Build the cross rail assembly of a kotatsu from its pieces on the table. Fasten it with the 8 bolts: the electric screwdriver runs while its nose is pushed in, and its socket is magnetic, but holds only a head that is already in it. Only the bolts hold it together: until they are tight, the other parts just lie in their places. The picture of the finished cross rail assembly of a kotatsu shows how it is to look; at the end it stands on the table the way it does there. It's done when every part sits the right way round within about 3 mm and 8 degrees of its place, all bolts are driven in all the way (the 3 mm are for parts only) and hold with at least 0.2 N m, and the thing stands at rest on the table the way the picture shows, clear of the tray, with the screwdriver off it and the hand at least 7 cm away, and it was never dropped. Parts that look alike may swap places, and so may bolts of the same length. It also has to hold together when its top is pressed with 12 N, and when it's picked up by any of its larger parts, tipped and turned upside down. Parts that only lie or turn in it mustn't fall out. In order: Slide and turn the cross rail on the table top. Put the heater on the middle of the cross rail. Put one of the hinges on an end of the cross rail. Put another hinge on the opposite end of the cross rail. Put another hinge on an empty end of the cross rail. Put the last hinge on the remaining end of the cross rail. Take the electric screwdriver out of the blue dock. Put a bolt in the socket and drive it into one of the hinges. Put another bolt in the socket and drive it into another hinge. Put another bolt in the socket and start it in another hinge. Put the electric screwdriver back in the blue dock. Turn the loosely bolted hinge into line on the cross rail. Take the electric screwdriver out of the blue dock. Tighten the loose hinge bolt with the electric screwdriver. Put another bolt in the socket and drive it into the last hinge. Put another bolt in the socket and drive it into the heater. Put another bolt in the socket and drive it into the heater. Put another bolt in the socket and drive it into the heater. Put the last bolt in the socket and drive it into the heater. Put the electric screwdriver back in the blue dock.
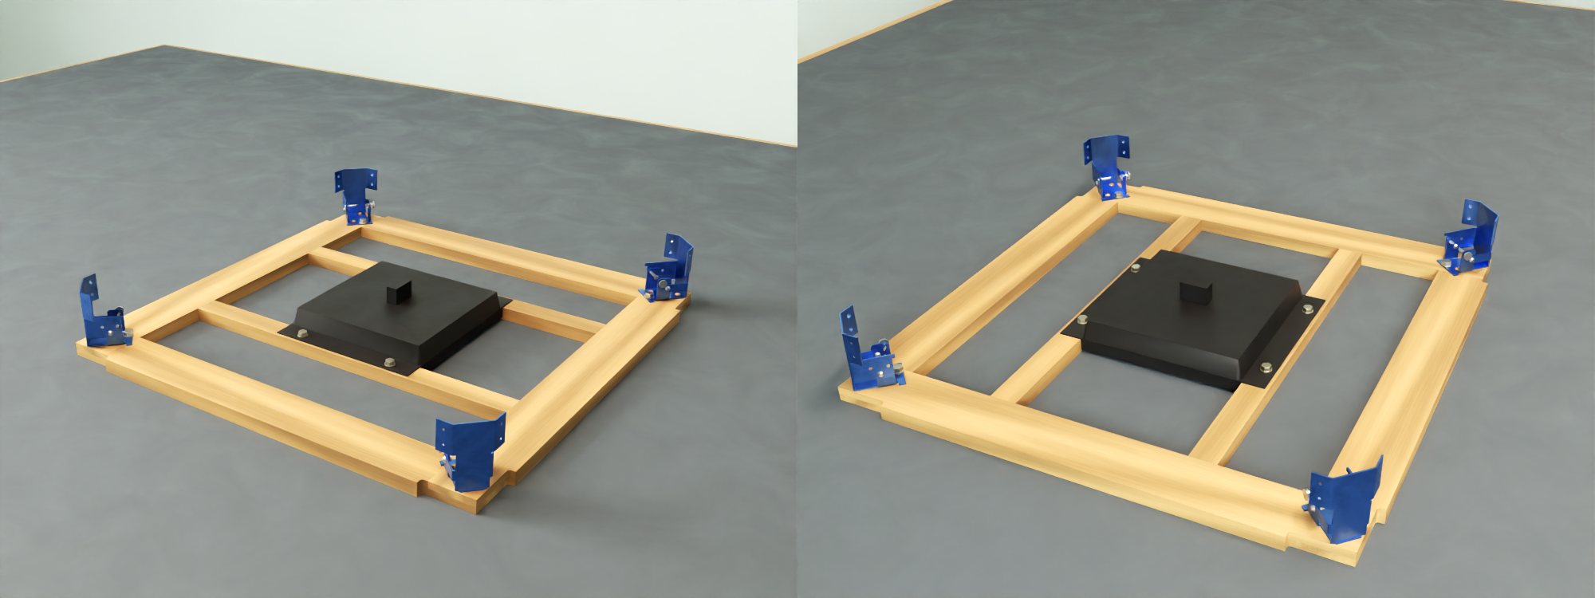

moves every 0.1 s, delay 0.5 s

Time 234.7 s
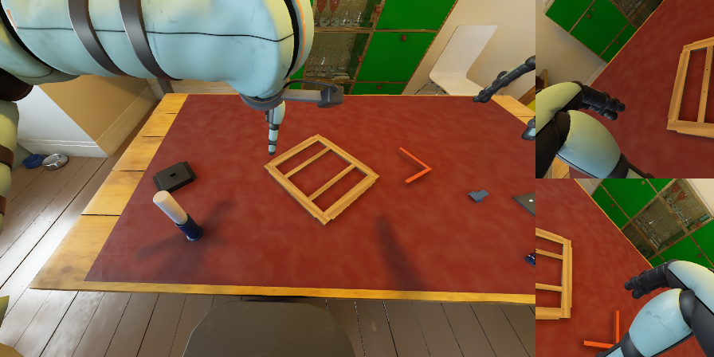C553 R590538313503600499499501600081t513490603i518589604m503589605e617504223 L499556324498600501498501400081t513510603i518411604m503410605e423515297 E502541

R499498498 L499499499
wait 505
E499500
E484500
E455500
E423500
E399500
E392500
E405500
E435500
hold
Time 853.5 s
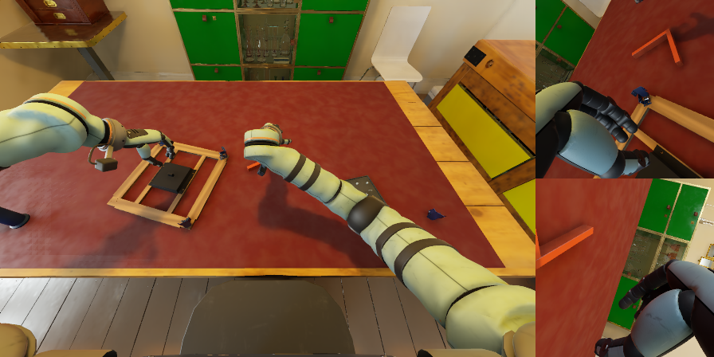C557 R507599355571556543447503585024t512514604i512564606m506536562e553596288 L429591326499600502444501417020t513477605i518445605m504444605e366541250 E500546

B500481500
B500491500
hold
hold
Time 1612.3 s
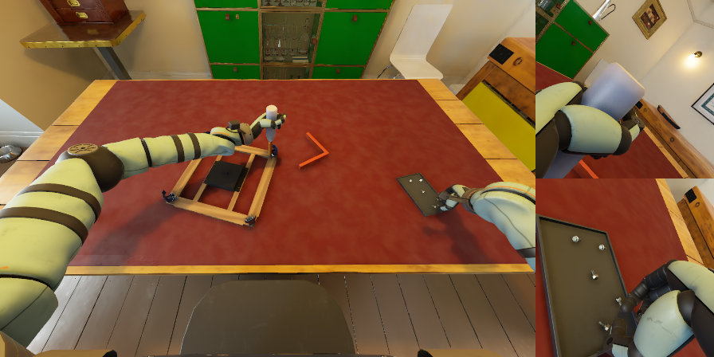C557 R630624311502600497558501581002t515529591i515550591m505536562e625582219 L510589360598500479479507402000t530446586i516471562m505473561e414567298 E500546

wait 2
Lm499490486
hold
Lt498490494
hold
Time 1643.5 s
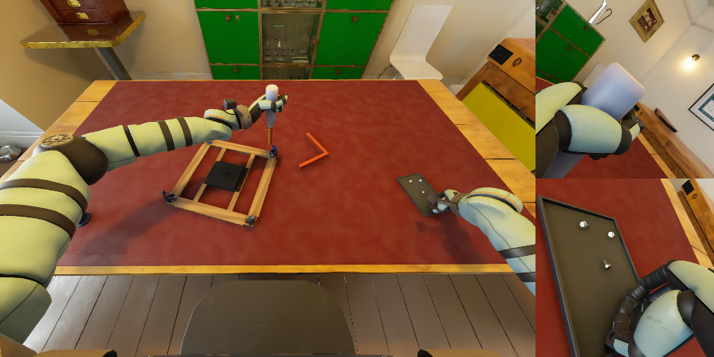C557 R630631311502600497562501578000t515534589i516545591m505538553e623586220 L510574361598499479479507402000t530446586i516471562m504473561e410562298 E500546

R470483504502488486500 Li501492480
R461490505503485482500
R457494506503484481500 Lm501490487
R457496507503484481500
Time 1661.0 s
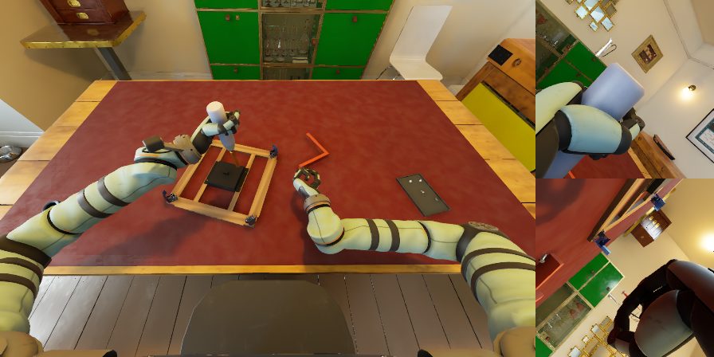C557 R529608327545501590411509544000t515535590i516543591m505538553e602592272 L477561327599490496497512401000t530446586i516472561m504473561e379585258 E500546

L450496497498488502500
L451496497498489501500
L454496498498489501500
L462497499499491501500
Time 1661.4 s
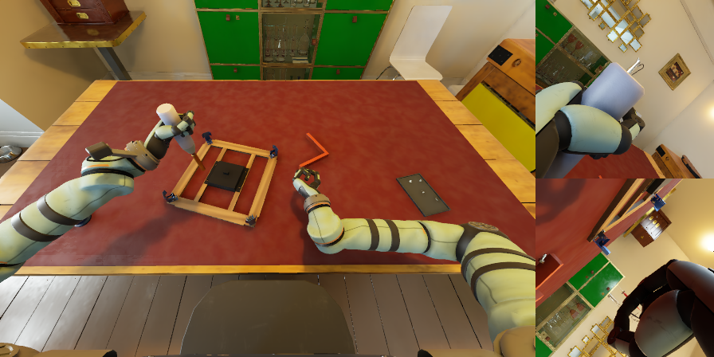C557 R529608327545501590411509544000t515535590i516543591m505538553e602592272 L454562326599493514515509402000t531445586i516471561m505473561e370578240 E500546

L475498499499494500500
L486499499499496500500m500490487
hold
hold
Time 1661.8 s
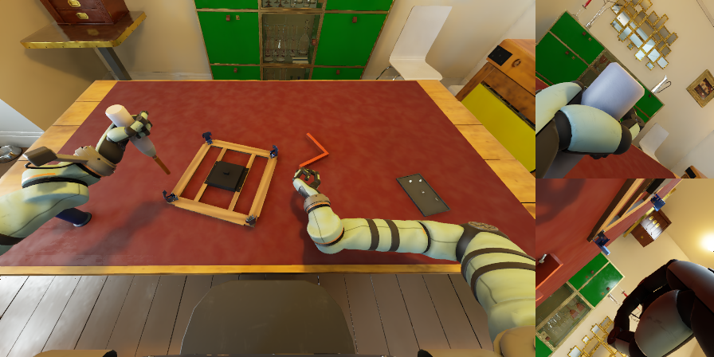C557 R529608327545501590411509544000t515535590i516543591m505538553e602592272 L432561326595496531532506405000t531445586i516471561m505473561e365568224 E500546

hold
hold
L501497499
Lm499490487
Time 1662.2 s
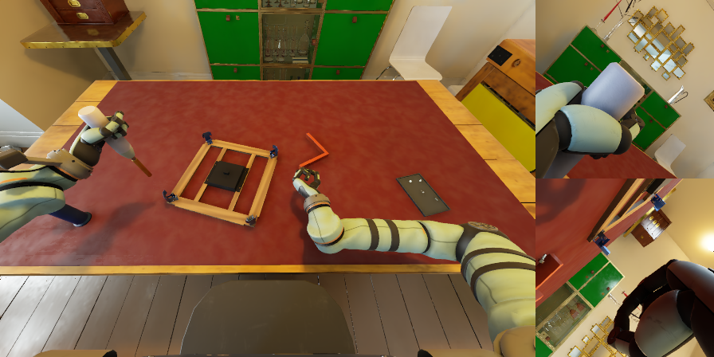C557 R529608327545501589411509544000t515535590i516543591m505538553e602592272 L424561325593497537537505407000t531445586i516471561m505473561e364564220 E500546

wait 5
Lm500490487
hold
hold
Lm501490487
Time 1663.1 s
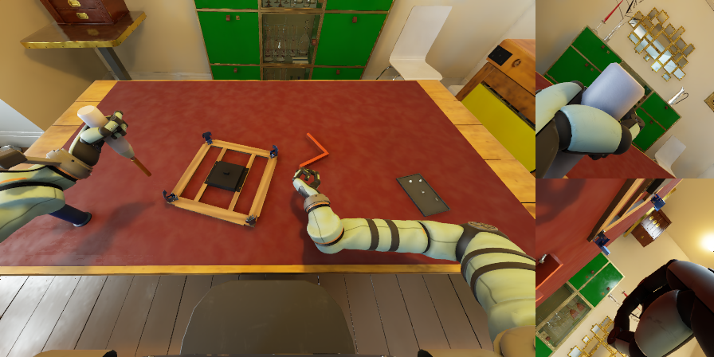C557 R529608327545501589411509544000t515535590i516543591m505538553e602592272 L424561326593496537537505407000t531445586i516471561m505472561e364565220 E500546

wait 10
Lm500490488
hold
hold
Lm499490487
hold
hold
hold
hold
Lm500490487
hold
hold
hold
hold
Lm501490487
hold
hold
hold
hold
hold
R504499499500502502500t501504498i501497499m500500501 Lm500490487
R510500499500504505500t501500499i500501500m500500503
R518501498500508509500t500496500i499506501m500497506
R527503497501514515500t500494501i499507501m500500506
R533504497501517518500t500495501i499506501m500500505e503514477
R536503497500518519500m500501503
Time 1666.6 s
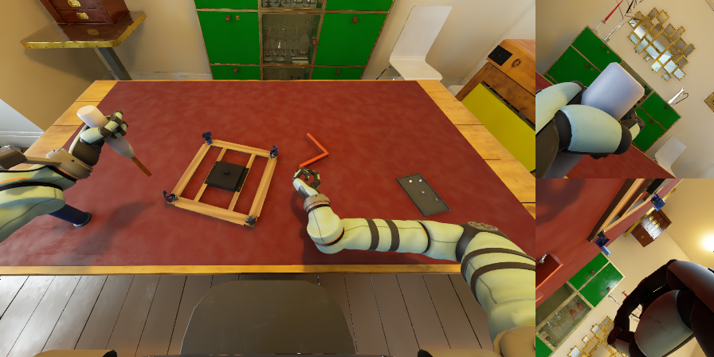C557 R530608327546501589411508546000t515535590i516543591m505538553e602593271 L424561326593496537537505407000t531445586i516471561m505472561e364565220 E500546

R538501498500519519500t500499500
R537500498501519519500m500500502e501511478 Li501491483
R536500498501519520500
R536501498500519520500
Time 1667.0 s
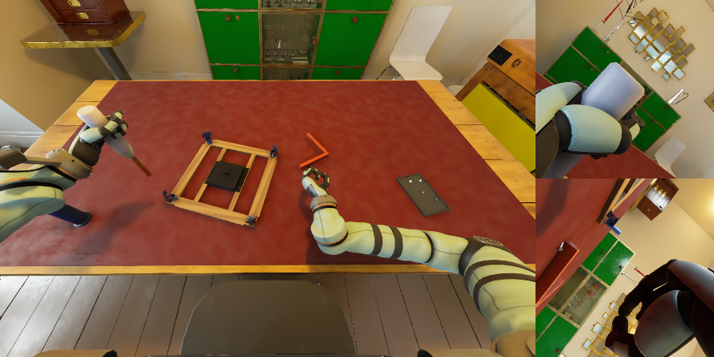C557 R540610327560513579421490561000t515530591i516549592m505537559e604597263 L424561326593496537537505407000t531445586i516471561m505472561e364565220 E500546

R537502498500519519500
R538502498500519519500e497508483 Lm499490487
R538502498501519519500
R538502498501519519500
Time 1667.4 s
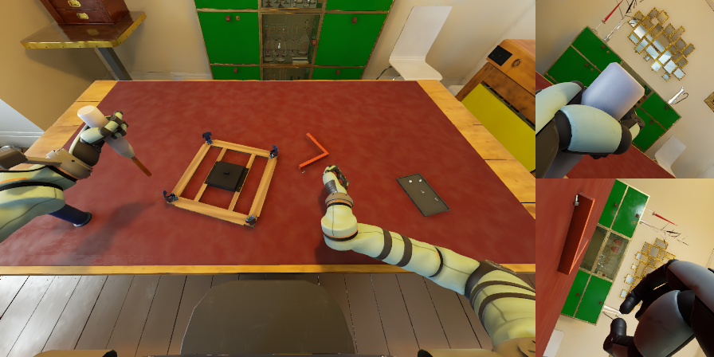C557 R556612326573533560447471580002t515529591i515550592m505537562e606602253 L424561326593496537537505407000t530445586i516471561m505472561e364565220 E500546

R538502498500519520500 Lm500490487
R538501498500518520500e494508491
R538502498500518519500
R538502498500519519500
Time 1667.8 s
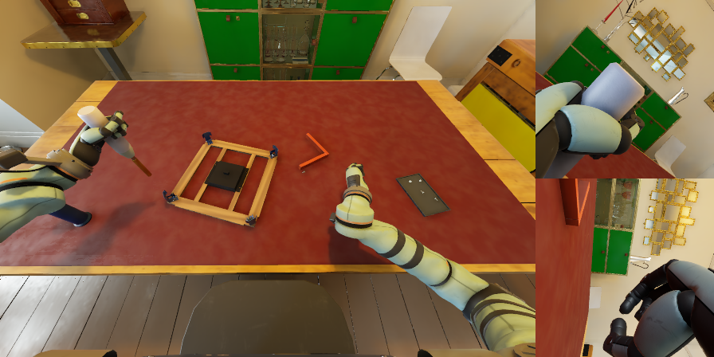C557 R572613326573556539482460590002t515529591i515550592m505537562e605606244 L424561326593496537537505407000t530445586i516471561m504472561e364565220 E500546

R539503498500519519500e490506499
R539504498501519519500 Li502492482
R539504498501518519500 Lm501490487
R539504497500518519500e492504509
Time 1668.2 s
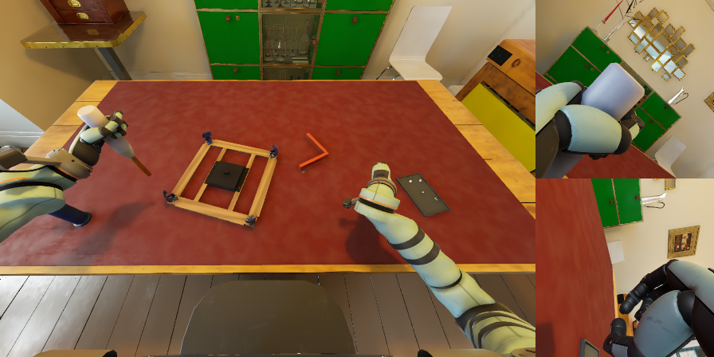C557 R588614326561577519520461590002t515529591i515550592m505537562e602609239 L424561326593496537537505407000t530445586i516471561m504472561e364565220 E500546

R540504497500519520500
R540504497500519520500
R536506497500517518500e498497516
R530510498500514515500
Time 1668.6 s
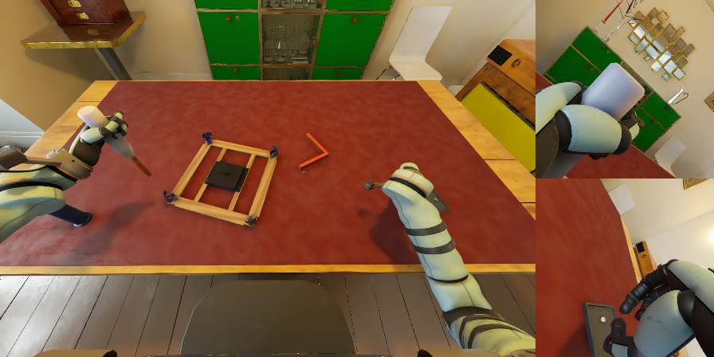C557 R607617326536593503558475577002t515529591i515550592m505537562e598612239 L424561326593496537537505407000t530445586i516471561m505472561e364565220 E500546

R521512498501509510500
R510512498501504504500
R503508499
R500503499
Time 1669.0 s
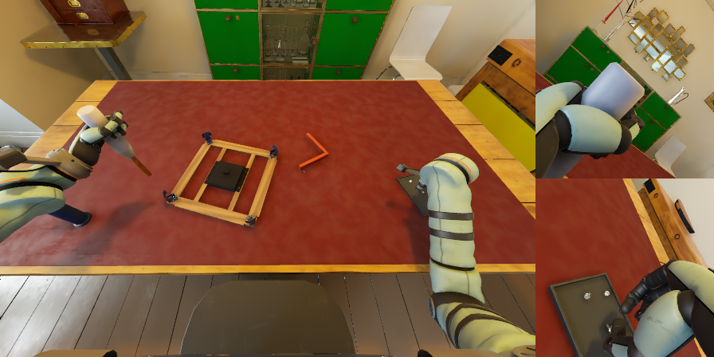C557 R621620325510599497579494560002t515529591i515550592m505537562e595612245 L424561326593496537537505407000t530445586i516471561m505472561e364565220 E500546

R500500499
Lm500490486
hold
hold
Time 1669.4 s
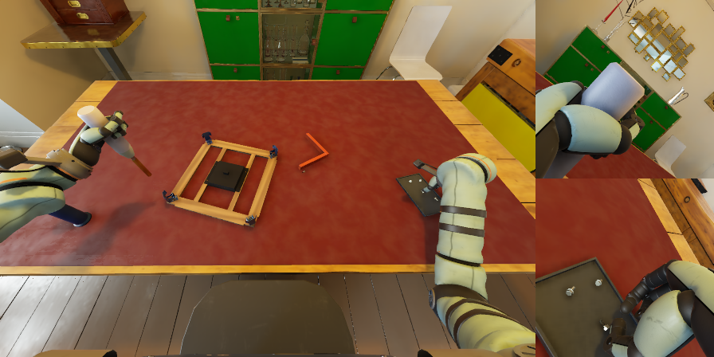C557 R627625325500600497584501553002t515529591i515550592m505537562e596612246 L424561326593496537537505407000t530445586i516471561m505472561e364565220 E500546

hold
hold
hold
Lm499490487
Li502492483
hold
Lm500490487
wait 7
Lm501490487
hold
hold
hold
hold
Lm500490487
hold
hold
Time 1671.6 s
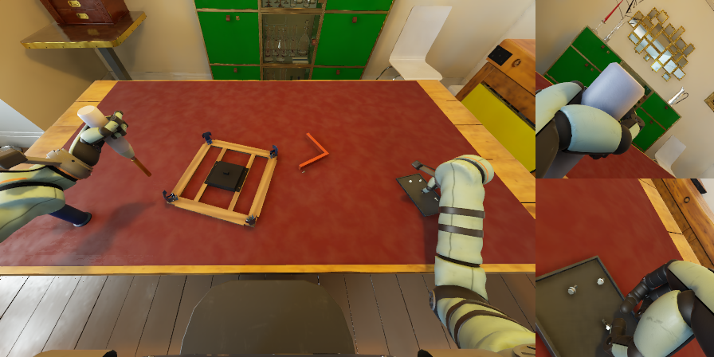C557 R627625325501600497584501554002t515529591i515550592m505537562e596612246 L424561326593496537537505407000t531445586i516471561m504473560e364565220 E500546

hold
Li502492482
hold
hold
hold
hold
hold
Lm499490487
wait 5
Lm500490487
R500502499
R500505500500501500500
R501507499
R502508499500500500500
R501507499 Lm501490487
R500505499
R500504499
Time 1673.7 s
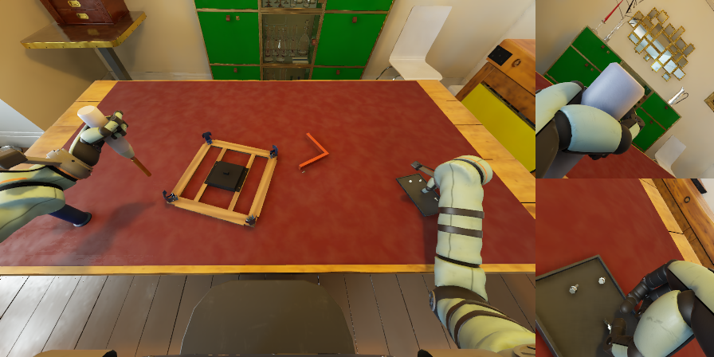C557 R627627325501600497585501553002t515529591i515550592m505537562e595612245 L424561326593496537537505407000t531445586i516471561m504473560e364565220 E500546

R501503499
hold
R500500499
hold
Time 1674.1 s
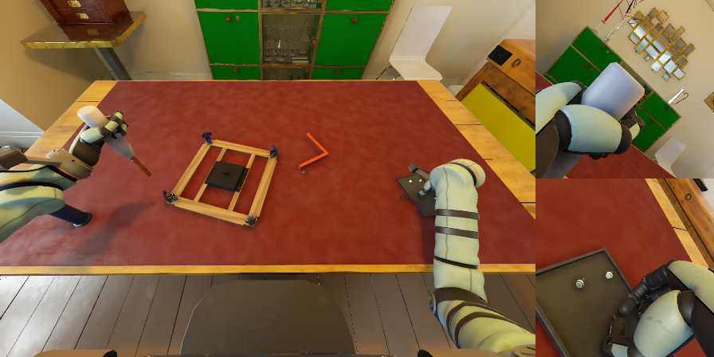C557 R627630325501600497585501553002t515529591i515550592m505537562e596612244 L424561326593496537537505407000t531445586i516471561m505473561e364565220 E500546

hold
hold
Lm500490488
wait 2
Ri499500501 Lm499490487
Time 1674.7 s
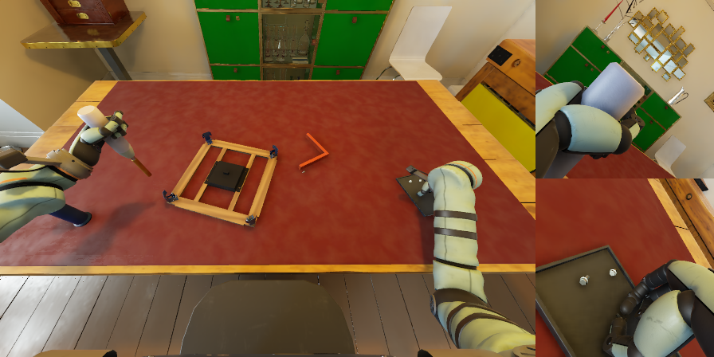C557 R627631325501600497585501553002t515529591i515550591m505537562e596612244 L424561326593496537537505407000t531445586i516471561m505472561e364565220 E500546

Li501492482
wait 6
Ri500501501 Lm501490487
hold
Li502492482
Ri499501500
hold
hold
Ri499501501
hold
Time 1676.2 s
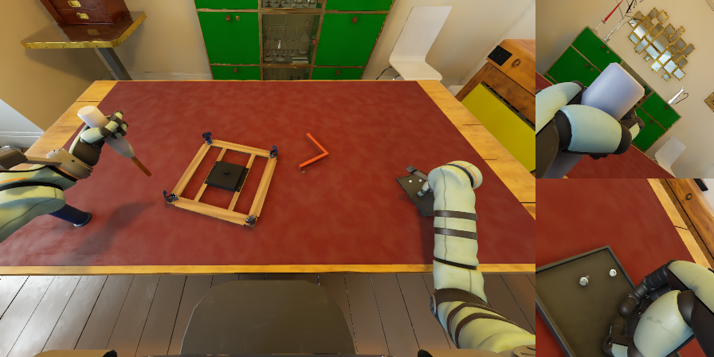C557 R627631325501600497585501553002t515529591i515550591m505537562e596612244 L424561326593496537537505407000t530445586i516471561m505472561e364565220 E500546

Lm500490487
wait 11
Ri499501502
Lm499490487
hold
hold
hold
hold
hold
Lm500490486
hold
hold
Ri500501501 Lm501490487
hold
hold
hold
R501501499i499501500
Ri500499500
R500501499t500502499i500497499
Rt500505498i501495498m500500497
Ri501495498 Lm500490487
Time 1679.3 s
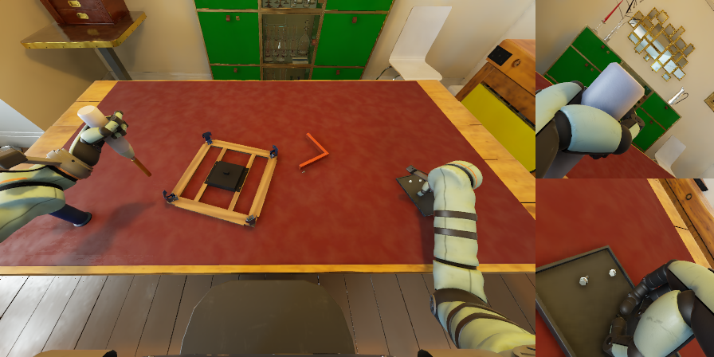C557 R627631325501600497585501553002t515529591i515550591m505537562e596612244 L424561326593496537537505407000t530445586i516471561m505473560e364565220 E500546

Rt501504498
Rt500503499i500497500m500500497
hold
Ri500497499m500500497
Rt500503499
Rt500504499m500500498
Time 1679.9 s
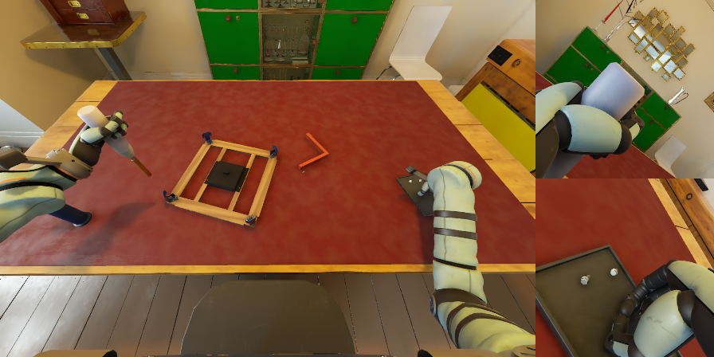C557 R627631325501600497585501553000t515533589i516545590m505537559e596612244 L424561326593496537537505407000t530445586i516471561m505473560e364565220 E500546

Rm500500498
Ri500496499m500500498
R501498499m500500498
R501494499i501496498m500501498
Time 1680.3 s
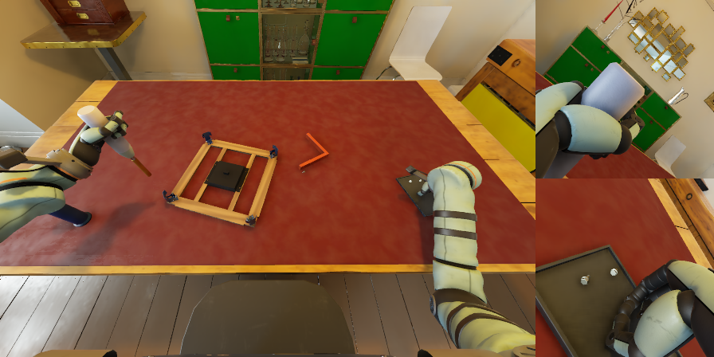C557 R627631325501600497585501553000t515533589i516545590m506537556e596612244 L424561326593496537537505407000t530445586i516471561m505473560e364565220 E500546

R501488499 L502498499500501501500
R500480499t501505498i501495497 L506497499500502501500
R497475499500498498500 L514497499501504500500
R486476500499494493500e501499502 L526496498501507500500
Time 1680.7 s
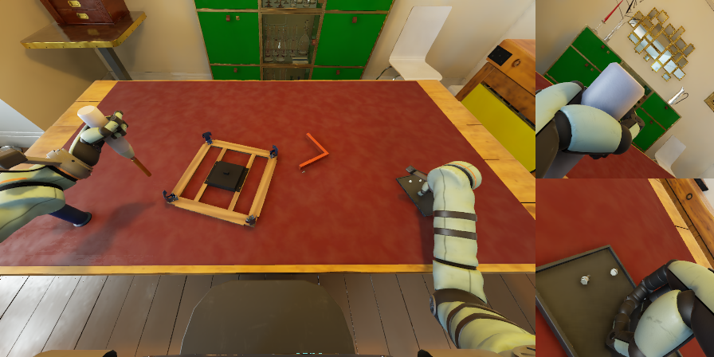C557 R627631325501600497585501553000t515534590i516545591m506537554e596612244 L424561326593496537537505407000t530445586i516471561m505473560e364565220 E500546

R474481502499489488500 L536495498502510500500
R467486502499485483500 L543495498502513499500m499490487
R462491502499483481500 L547495498503514499500
R460494501499483481500t500504498 L548496497503514500500
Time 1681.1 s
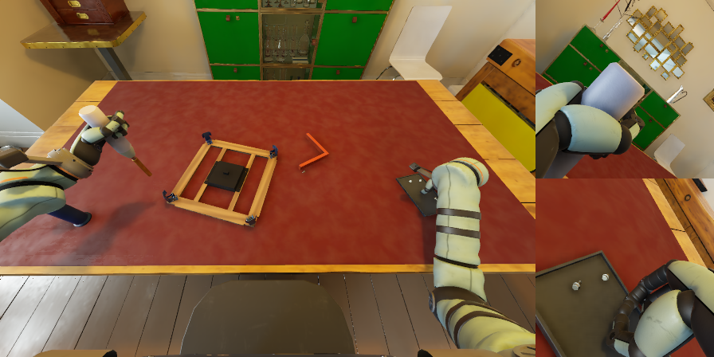C557 R627625325501600497584501553000t515534590i516545591m506538553e595612246 L426561326594497535535505407000t530445586i516471561m505473560e364564222 E500546

R459495500499482481500e507498491 L549496496502515500500
R459496499499482480500 L549494496502515500500
R460496499499482480500 L549493497503514500500m500490487
R460495499499482481500 L549493497503514500500
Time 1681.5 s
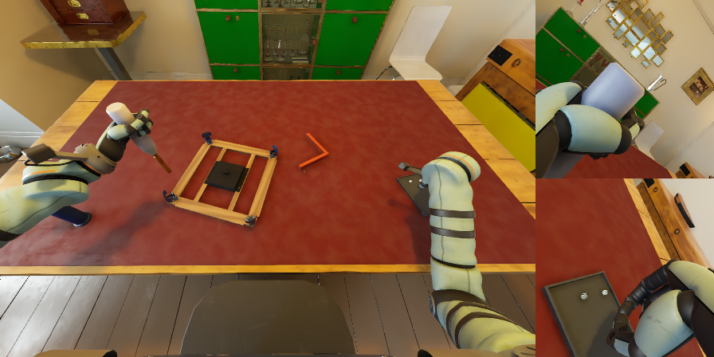C557 R615618326523597498572484568000t515534590i516545591m506538553e595613242 L443560326598493519519508402000t530445586i516471561m504473560e365568235 E500546

R460495499499482481500e509493506 L549494496503515500500e523498546
R461494499499482480500 L549494496503515500500m501490487
R462494499499482480500 L549495497503514500500
R462495500499482481500 L548495497503514500500
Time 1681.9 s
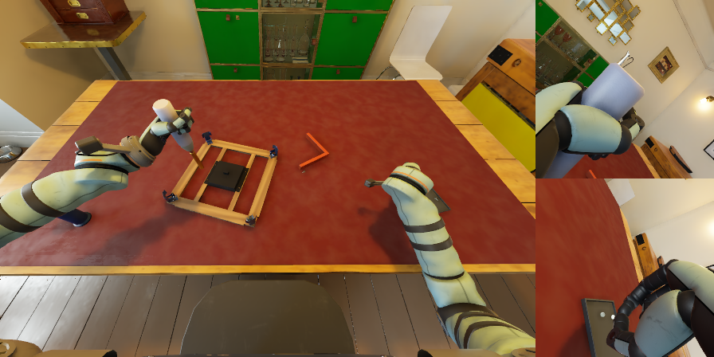C557 R597616325551585507543467584000t515534590i516545591m506538553e598612239 L465558325600491497498512401000t530445585i516471561m504473560e370569254 E500546

R462495500499481480500e506490517 L549495497503514500500
R463495499499481480500 L550494498503514500500m500490488
R464495498498482480500 L550493497503514500500i502492483
R464495499498482480500e502490523 L549494497503514500500
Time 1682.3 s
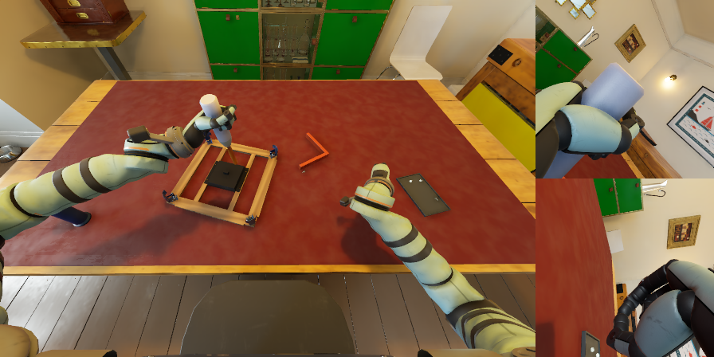C557 R580614325571566523507460591000t515534590i516544591m506538553e601609243 L487556323596489474476516404000t530445585i516471561m504473560e382569273 E500546

R463495500499482480500 L544498498503512500500
R463495500499482480500 L532504498502508500500
R462494500499482480500e498487527 L519509498501504500500
R462494500499482480500 L509510499
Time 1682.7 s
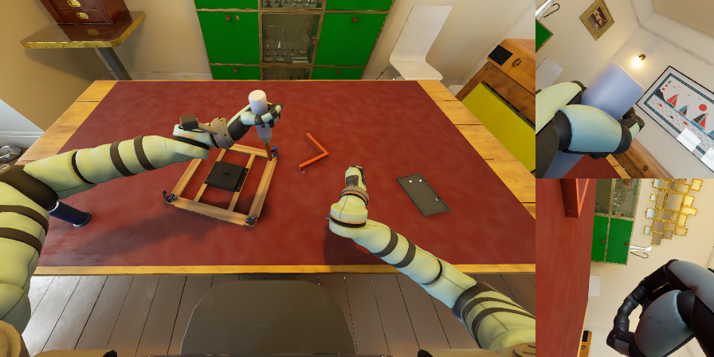C557 R561612324579541546466466588000t515534590i516544591m506538553e602606250 L512554322586489451454522414000t531445585i516471561m505472560e399563291 E500546

R463494500499482480500 L502508499
R465493500499482481500 L500504499
R470491500499485484500i501496497
R482490499499491491500t501502499i501497498m500499501e497488517
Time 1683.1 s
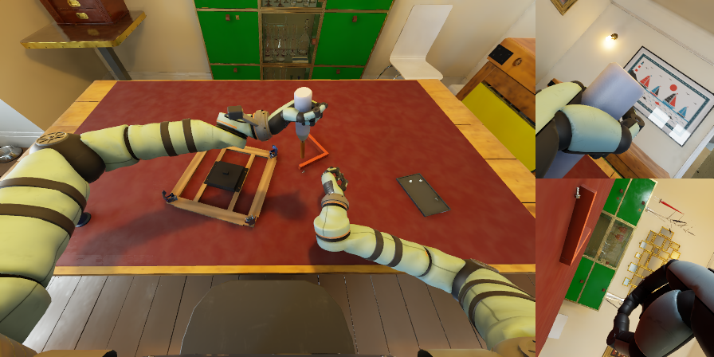C557 R547610324574520564439480577000t515534590i516544591m506538553e600602260 L526556322579489439443524422000t531445585i516471561m505472560e414561299 E500546

R492490499499496496500m500499502
R498493499t500502499
Ri500496498m500500502
hold
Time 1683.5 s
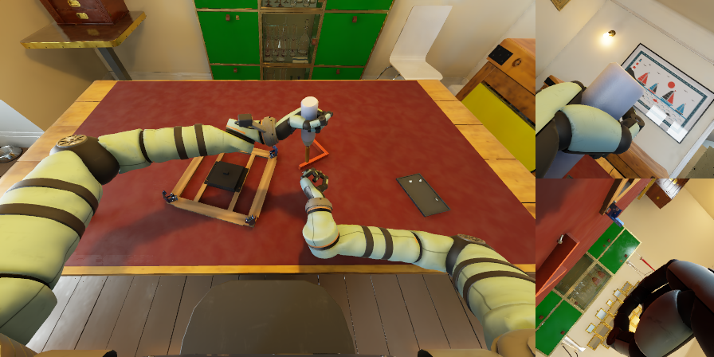C557 R532607325558501581419502558000t515534590i516544591m506538553e598597270 L528560322579489439443524422000t531445585i516471561m505472560e415563299 E500546

L499498499501500500500
hold
hold
R499498499
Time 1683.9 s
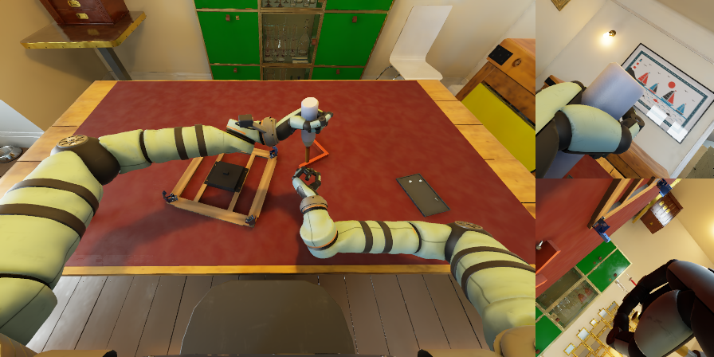C557 R529605325553498585416508553000t515534590i516544591m506537554e598595273 L528560322579489439443524422000t531445585i516471561m505472560e415563299 E500546

hold
hold
Lt498492495
hold
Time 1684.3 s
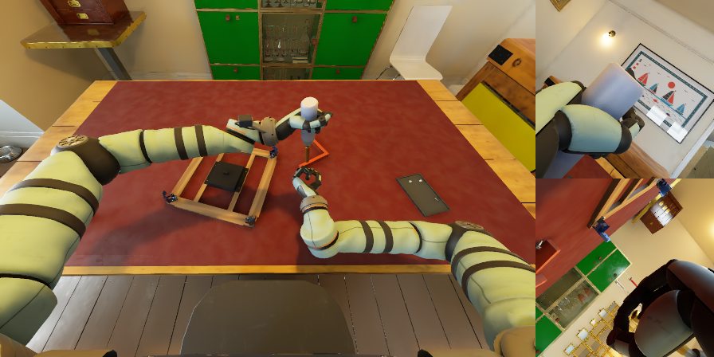C557 R529605325553498585416508553000t515534590i516544591m506537555e598595273 L528560322579489439443525422000t531445585i516471561m505472560e415563299 E500546

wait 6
Ri501496497
hold
hold
hold
hold
hold
Lt498493495
hold
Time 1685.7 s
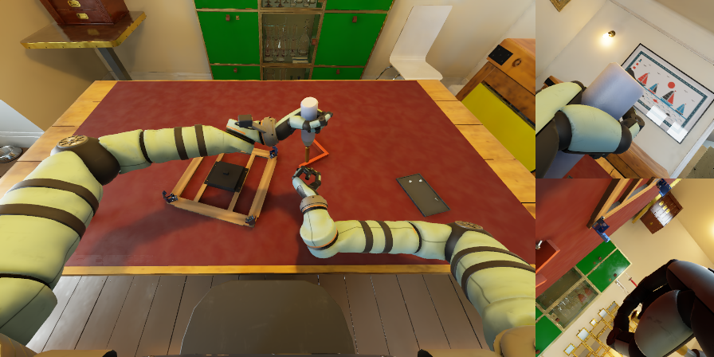C557 R529605325553498585416508553000t515534590i516544591m506537555e598595273 L528560322579489439443525422000t531445585i516471561m505472560e415563299 E500546

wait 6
Rt501502500
hold
hold
hold
Lm499490487
Rt500502499 Li501492483
hold
hold
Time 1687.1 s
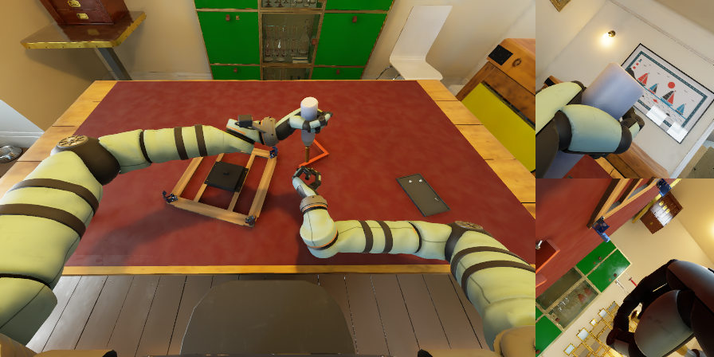C557 R529605325553498585416508553000t515534590i516544591m506537555e598595273 L528560322579489439443525422000t531445585i516471561m505472560e415563299 E500546

Lt497493496m500490487
hold
L500497499500498500500
L501497500500494500500m501490487
L501497500499492499500
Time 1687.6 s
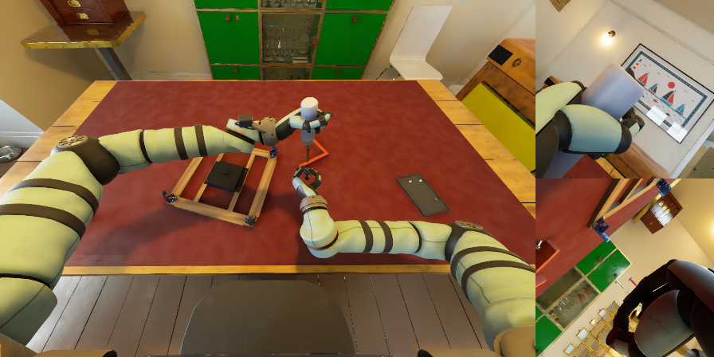C557 R529605325553498585416508553000t515534590i516544591m506537555e598595273 L528560322579489439443525422000t530445585i516471561m504472560e415563299 E500546

L502496500498491499500
L501497500499492499500
L500498499
Li502492483
hold
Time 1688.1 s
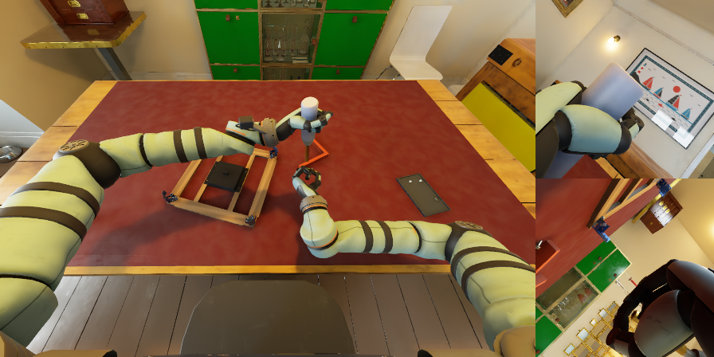C557 R529605325553498585416508553000t515534590i516544591m506537555e598595273 L528559323583488445449524418000t530445585i516471561m505472560e414567297 E500546

hold
Lt498493496
hold
hold
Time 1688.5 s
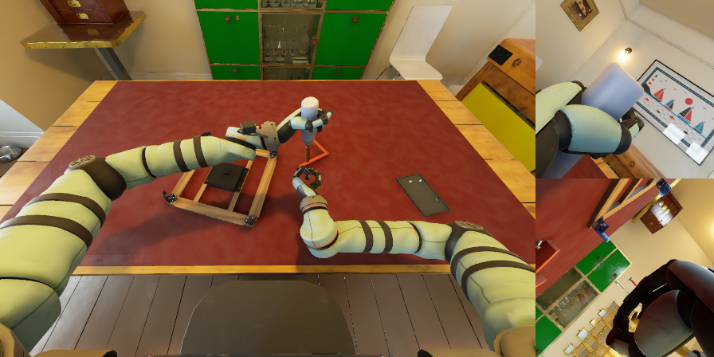C557 R529605325553498585416508553000t515534590i516544591m506537555e598595273 L529559323586486451455524414000t530445585i516471561m505472560e414573295 E500546

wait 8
Li503492483
hold
Lt499493495
hold
hold
hold
Li502492483
hold
hold
Li501492483m499490488
Lt498494496
hold
hold
Lt498494497
hold
Lt497494497
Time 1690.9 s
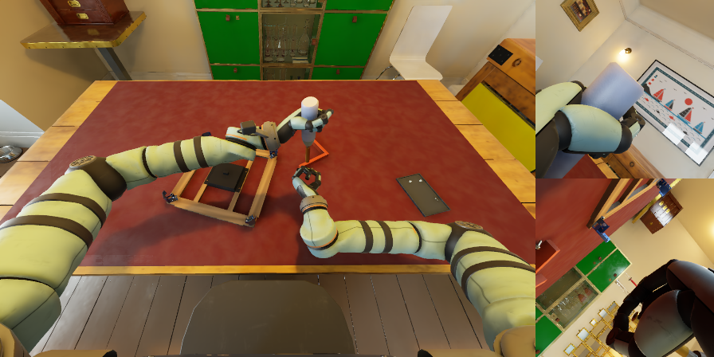C557 R529605325553498585416508553000t515534590i516544591m506537555e598595273 L529559323586486451455524414000t531445585i517471561m504472560e414573295 E500546

Lm501490488
hold
hold
hold
hold
hold
Lm500490487
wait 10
Lt498493495
hold
hold
hold
Lt498494496
hold
hold
hold
Li502492483
Lt498494497
hold
hold
R499499500
R497498504
R495497508
R493498511
R493497510
R495495505
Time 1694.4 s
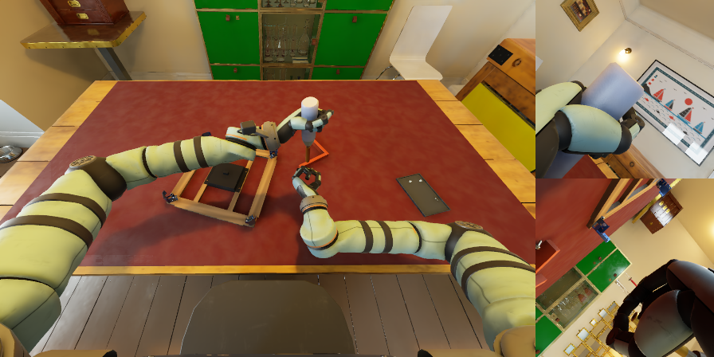C557 R529605325553498585416508553000t515534590i516544591m506537555e598595273 L529559323586486451455524414000t531445586i516471561m505472560e414573295 E500546

R498493500
hold
hold
hold
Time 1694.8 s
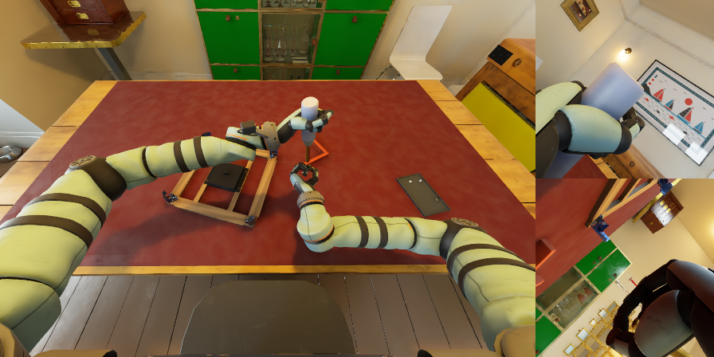C557 R526604329554498584416508554000t515534590i516544591m506537555e595595276 L529559323586486451455524414000t531445586i516471561m505472560e414573295 E500546

Lm499490487
hold
hold
R500498499
